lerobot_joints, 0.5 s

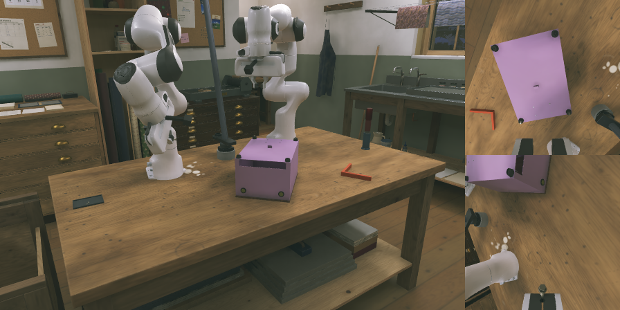R joints 12 2 -37 121 21 89 -81, 485 -482 299, -29 50 -82, 68 -50 -55, 2. L joints 43 2 7 101 0 77 -10, 430 -78 436, 0 0 -100, -86 -50 0, 17. Camera 1519 -845 592, -82 48 -32, 51 86 -3
{"right_j1.pos": 11.8, "right_j2.pos": 2.0, "right_j3.pos": -36.8, "right_j4.pos": 120.6, "right_j5.pos": 20.5, "right_j6.pos": 88.6, "right_j7.pos": -81.3, "right_grip.pos": 2, "left_j1.pos": 43.0, "left_j2.pos": 2.0, "left_j3.pos": 7.0, "left_j4.pos": 100.7, "left_j5.pos": -0.3, "left_j6.pos": 77.4, "left_j7.pos": -9.8, "left_grip.pos": 21}

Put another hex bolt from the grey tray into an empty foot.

{"right_j1.pos": 13.0, "right_j2.pos": 9.2, "right_j3.pos": -30.5, "right_j4.pos": 111.0, "right_j5.pos": 36.1, "right_j6.pos": 101.4, "right_j7.pos": -95.4, "right_grip.pos": 3, "left_j1.pos": 43.0, "left_j2.pos": 2.0, "left_j3.pos": 7.0, "left_j4.pos": 100.7, "left_j5.pos": -0.2, "left_j6.pos": 77.3, "left_j7.pos": -9.7, "left_grip.pos": 21}
